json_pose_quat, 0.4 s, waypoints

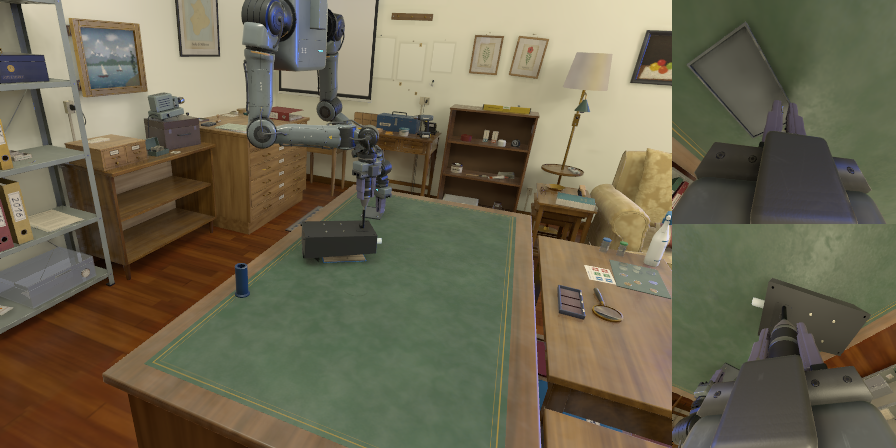R 355 -87 265, 3 -1 -100, -50 -86 -1, 37. L 290 368 39, 3 5 -100, 86 -50 0, 10. Base. Camera 783 -1431 750, -34 85 -40, 92 39 5
{"right": {"position": [0.355, -0.087, 0.265], "rotation": [0.002, 0.965, -0.261, 0.019], "gripper": 0.037}, "left": {"position": [0.290, 0.368, 0.039], "rotation": [0.015, -0.866, -0.499, -0.028], "gripper": 0.010}, "base": [0.000, 0.000, 0.000]}

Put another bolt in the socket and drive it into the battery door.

{"right": {"position": [0.355, -0.088, 0.263], "gripper": 0.027}}
